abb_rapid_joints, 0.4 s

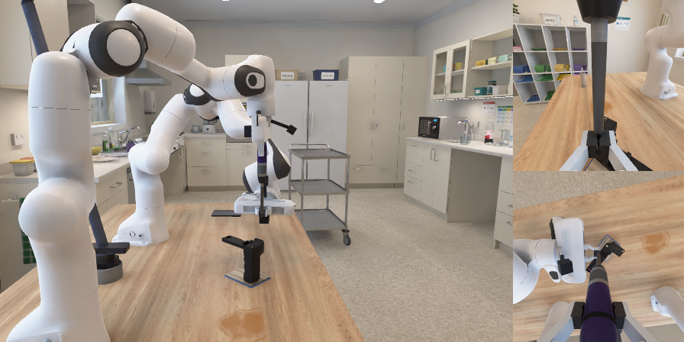R joints 12 4 30 105 -3 71 53, 496 21 396, 2 -1 -100, -17 -98 1, 30. L joints -32 37 51 129 78 62 28, 497 28 196, -18 -98 -4, -98 18 0, 3. Camera 425 -1118 524, 5 99 -16, 100 -5 0
T_ROB_R: MoveAbsJ [12.5,3.6,29.9,105.2,-3.4,71.3,53.4], vmax, fine, tool0;
T_ROB_R: g_MoveTo 29.9;
T_ROB_L: MoveAbsJ [-32.3,36.5,51.0,129.4,78.1,62.0,28.3], vmax, fine, tool0;
T_ROB_L: g_MoveTo 2.9;

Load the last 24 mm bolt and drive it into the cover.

T_ROB_R: MoveAbsJ [12.5,3.8,29.9,105.5,-3.3,71.1,53.4], vmax, fine, tool0;
T_ROB_R: g_MoveTo 20.8;
T_ROB_L: MoveAbsJ [-32.2,36.9,50.9,129.3,78.3,61.9,28.0], vmax, fine, tool0;
T_ROB_L: g_MoveTo 17.7;
